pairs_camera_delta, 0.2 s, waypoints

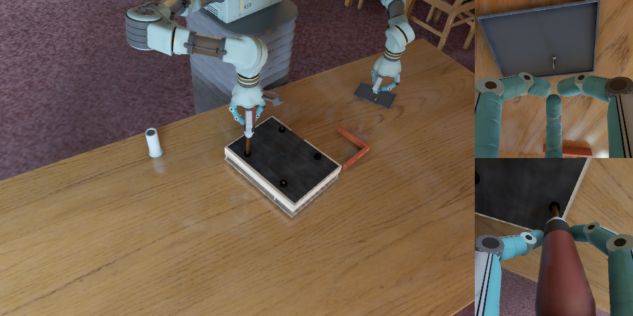R 30 -106 1124, 0 67 74, -84 41 -36, 24, tips 0 -19 144, 25 14 146, -9 8 141. L 545 -263 1446, -1 64 77, 99 13 -10, 9, tips 0 13 133, 10 -6 133, -11 -7 133. Base. Camera 1002, 1 -64 -77

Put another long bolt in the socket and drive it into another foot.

R: position x=-1 y=+8 z=+9 rotation rx=+0.6 ry=+0.2 rz=+0.5 grip=-15 thumb thumb_x=-1 thumb_y=+20 thumb_z=-11 index index_x=-35 index_y=-20 index_z=-21 middle middle_x=+19 middle_y=-13 middle_z=-14 | L: position x=+1 y=+2 z=+0 rotation rx=+0.1 ry=+0.0 rz=+0.0 grip=+1 thumb thumb_x=+0 thumb_y=+0 thumb_z=+0 index index_x=+1 index_y=-1 index_z=+0 middle middle_x=+0 middle_y=+0 middle_z=+0 | base forward=+0 left=+0 turn_left=+0.0
